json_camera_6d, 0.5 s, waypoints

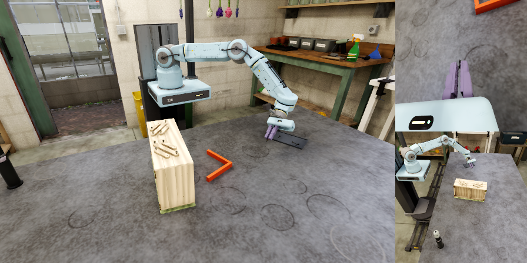R 295 21 877, -51 81 -30, -72 -20 67, 6. Base. Camera 521, -2 -88 -48
{"arm": {"position": [0.295, 0.021, 0.877], "rotation": [-0.479, -0.555, -0.680, -0.717, -0.199, 0.668], "gripper": 0.006}, "base": [0.000, 0.000, 0.000]}

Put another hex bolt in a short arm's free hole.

{"arm": {"position": [0.296, 0.021, 0.877], "rotation": [-0.476, -0.551, -0.686, -0.726, -0.193, 0.659], "gripper": 0.000}, "base": [-0.002, -0.136, 0.000]}
